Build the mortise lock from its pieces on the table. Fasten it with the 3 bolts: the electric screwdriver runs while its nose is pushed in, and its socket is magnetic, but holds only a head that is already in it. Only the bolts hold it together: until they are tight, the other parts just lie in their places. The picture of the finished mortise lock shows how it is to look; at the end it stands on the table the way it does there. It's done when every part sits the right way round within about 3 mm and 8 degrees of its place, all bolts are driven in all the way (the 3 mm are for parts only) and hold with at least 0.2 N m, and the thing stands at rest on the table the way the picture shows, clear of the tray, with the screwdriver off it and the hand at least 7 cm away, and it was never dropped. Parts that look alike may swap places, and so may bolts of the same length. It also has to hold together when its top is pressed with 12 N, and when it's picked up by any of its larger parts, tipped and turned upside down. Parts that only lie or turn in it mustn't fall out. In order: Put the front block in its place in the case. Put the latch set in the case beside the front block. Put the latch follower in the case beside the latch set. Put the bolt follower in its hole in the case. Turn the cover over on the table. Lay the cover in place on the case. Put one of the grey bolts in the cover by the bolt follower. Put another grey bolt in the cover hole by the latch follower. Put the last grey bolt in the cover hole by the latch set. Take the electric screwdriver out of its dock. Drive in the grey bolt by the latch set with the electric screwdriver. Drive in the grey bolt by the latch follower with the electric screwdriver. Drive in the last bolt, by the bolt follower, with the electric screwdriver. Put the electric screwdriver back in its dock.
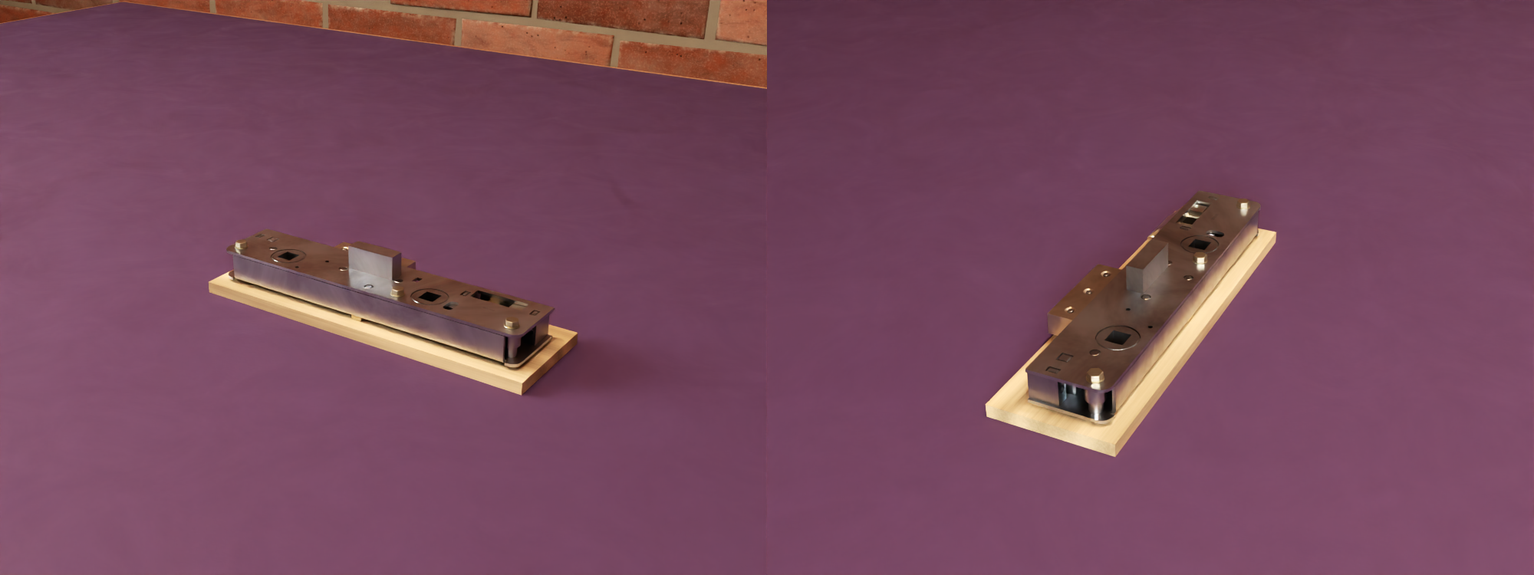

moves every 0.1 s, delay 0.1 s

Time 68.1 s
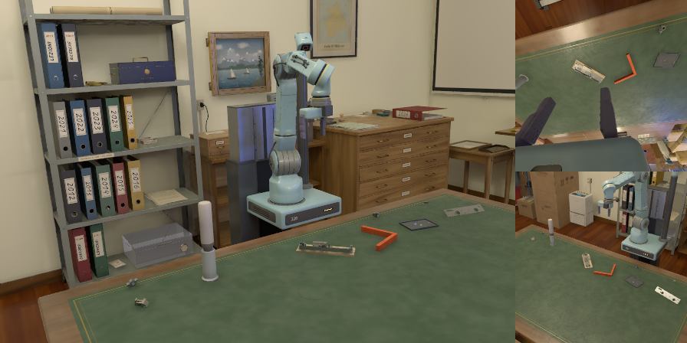C514 R552562632500600500585499552072e529504709

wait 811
R501500500
R505503502
R511506504
R522511507500499500500
R532516510499498500460
R539519512499498499460
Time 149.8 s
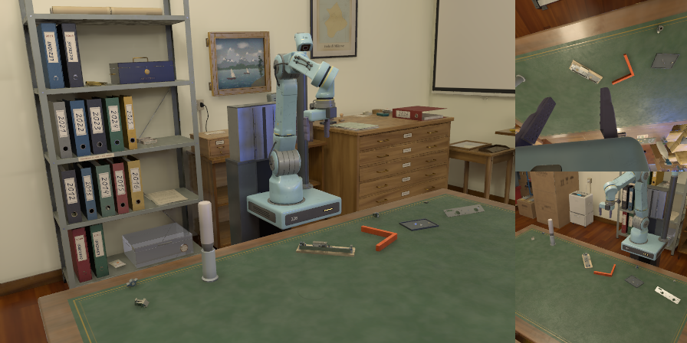C514 R561567635500600500584500554072e530504709

R543521514499498499460
R544522514
R546522514500498499500
R545522514500498499460
R544522514499498500500
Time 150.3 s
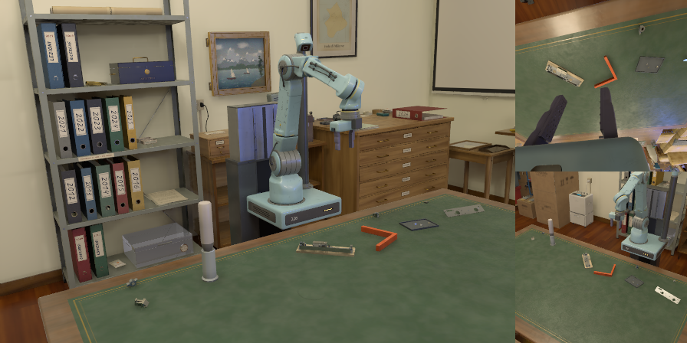C514 R583578641501600499583499556039e537505704

R544521515499498499500
R545522515499498499500
R543522514499498499500
R543523514499498499500
R543524516500498499500
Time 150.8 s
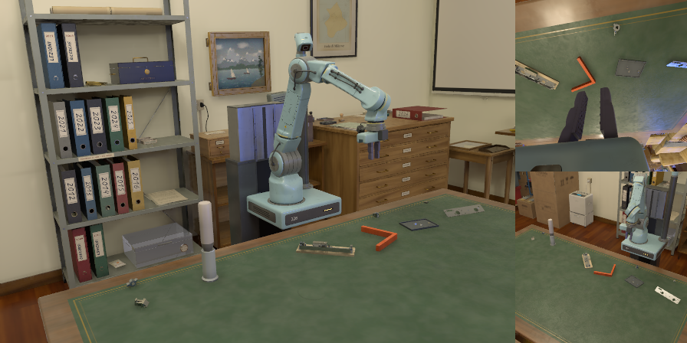C514 R610591650502600497580500560020e548509697

R542523518500498499500
R538524523499498499500
R534524526499498499500
R533525529499498500500
R532525530499498500500
